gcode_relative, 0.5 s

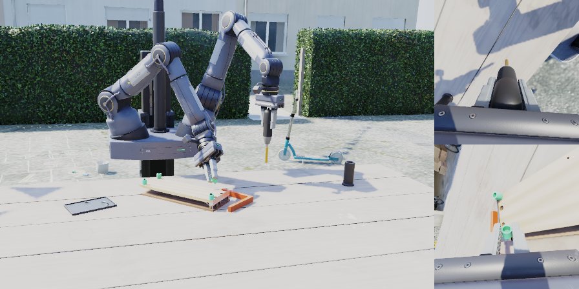R 527 106 80, 78 -4 -62, -56 -49 -67, 17. L 374 372 231, 0 0 -100, -88 -47 0, 36. Base. Camera 1891 -265 538, -94 26 -23, 27 96 2

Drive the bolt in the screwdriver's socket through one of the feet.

T1 G91 G1 X18.5 Y18.3 Z-4.6 A-27.2 B-1.4 C20.3 S9.5
T2 G91 G1 X0.0 Y0.0 Z0.0 A0.0 B0.0 C0.0 S19.6
